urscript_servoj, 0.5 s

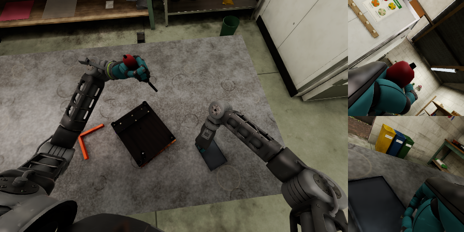R joints 58 20 -88 76 100 -94 -115, 381 -60 14, -9 -3 -100, -98 15 8, 0, tips 18 40 106, 19 53 108, 7 45 63, -10 43 56. L joints 4 33 5 106 137 -75 8, 412 205 370, -52 -84 14, -84 47 -28, 0, tips 35 -64 103, 20 -38 68, 6 -37 67, -10 -34 61. Torso joints 359. Base. Camera 211 22 737, 33 14 -93, 40 -92 0
servoj([1.0091, 0.3464, -1.5272, 1.3213, 1.7409, -1.6399, -2.0108]) # right
rq_move(255) # right
set_thumb([0.018, 0.040, 0.106]) # right
set_index([0.019, 0.053, 0.108]) # right
set_middle([0.007, 0.045, 0.063]) # right
set_ring([-0.010, 0.043, 0.056]) # right
servoj([0.0641, 0.5736, 0.0852, 1.8531, 2.3899, -1.3046, 0.1478]) # left
rq_move(255) # left
set_thumb([0.035, -0.064, 0.103]) # left
set_index([0.020, -0.038, 0.068]) # left
set_middle([0.006, -0.037, 0.067]) # left
set_ring([-0.010, -0.034, 0.061]) # left
set_torso([0.359])
set_base([0.000, 0.000, 0.0000])

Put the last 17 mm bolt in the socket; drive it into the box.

servoj([1.0389, 0.3667, -1.4779, 1.3606, 1.7966, -1.6698, -1.8106]) # right
set_thumb([0.018, 0.046, 0.103]) # right
set_index([0.020, 0.048, 0.104]) # right
servoj([0.0667, 0.5760, 0.0851, 1.8536, 2.3880, -1.3055, 0.1466]) # left
set_thumb([0.035, -0.066, 0.102]) # left
set_index([0.022, -0.046, 0.057]) # left
set_middle([0.006, -0.044, 0.058]) # left
set_ring([-0.010, -0.042, 0.055]) # left
set_base([0.000, 0.000, -0.0002])
